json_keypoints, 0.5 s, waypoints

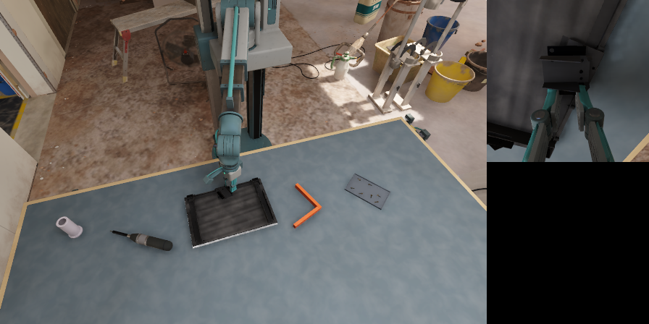R 628 -201 48, 0 -4 -100, -91 -41 1, 17. Base. Camera 1177 -277 909, -59 14 -79, 27 96 -3
{"arm": {"points": [627.2, -196.2, 167.4, 644.6, -193.7, 47.3, 610.9, -208.9, 47.8]}, "base": [0.0, 0.0, 0.000]}

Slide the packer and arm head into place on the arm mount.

{"arm": {"points": [626.6, -195.9, 177.2, 641.0, -195.0, 57.2, 613.6, -205.2, 57.4]}}
